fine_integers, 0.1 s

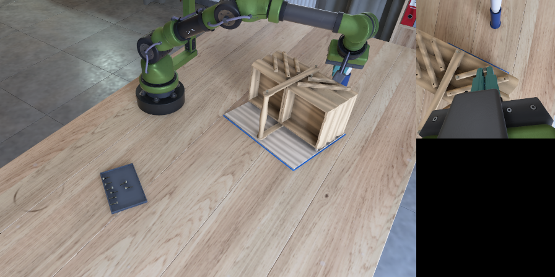R 521 193 976, -19 48 -86, 94 34 -2, 6. Camera 708 -728 1533, -41 59 -69, 82 57 1
52053,19309,97569,-15385,-21723,-4032,614

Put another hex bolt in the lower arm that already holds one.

52053,19309,97319,-15384,-21722,-4031,33
